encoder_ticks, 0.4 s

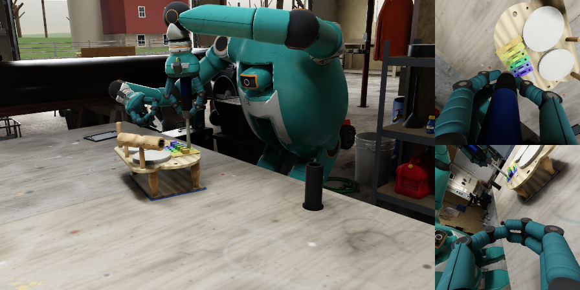R joints 42 47 -5 92 -64 84 -109, 473 -162 128, -8 94 -32, 63 -21 -75, 0, tips 0 -5 128, 12 5 130, -12 5 130. L joints 108 55 -67 88 -82 99 12, 537 145 203, -5 1 -100, 70 -72 -4, 17, tips 0 18 145, 12 -18 146, -12 -15 147. Torso joints 416. Base. Camera 1105 1008 383, -59 -76 -26, -79 62 -3
2528,2583,1992,3096,1325,3002,811,0,0,-5,128,12,5,130,-12,5,130,3277,2675,1282,3047,1111,3177,2183,17,0,18,145,12,-18,146,-12,-15,147,416,0,0,2048

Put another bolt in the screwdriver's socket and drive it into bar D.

2531,2553,1977,3111,1309,2976,797,0,0,-5,127,12,5,129,-12,5,130,3274,2675,1280,3047,1109,3174,2181,2,0,-9,131,12,9,133,-12,0,141,415,0,0,2048
